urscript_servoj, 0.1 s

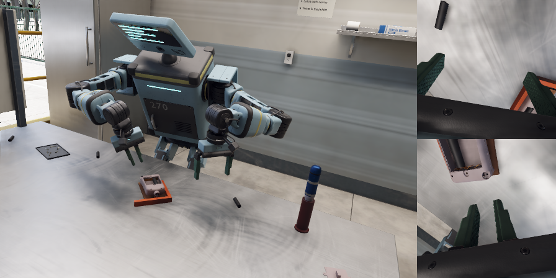R joints 113 8 -85 77 -79 85 26, 489 53 93, -27 24 -93, 62 -70 -36, 21. L joints 98 61 -60 104 82 -102 -96, 503 362 122, 0 0 -100, 71 -70 0, 110. Torso joints 356. Base. Camera 1428 613 603, -90 -27 -35, -32 94 10
servoj([1.9638, 0.1454, -1.4861, 1.3447, -1.3758, 1.4777, 0.4482]) # right
rq_move(207) # right
servoj([1.7078, 1.0585, -1.0418, 1.8073, 1.4237, -1.7834, -1.6691]) # left
rq_move(0) # left
set_torso([0.356])
set_base([0.000, 0.000, 0.0000])

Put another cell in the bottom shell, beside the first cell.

servoj([1.9695, 0.2926, -1.4815, 1.5307, -1.3643, 1.5011, 0.4972]) # right
servoj([1.7082, 1.0580, -1.0419, 1.8069, 1.4234, -1.7845, -1.6689]) # left
set_base([0.000, 0.000, 0.0001])
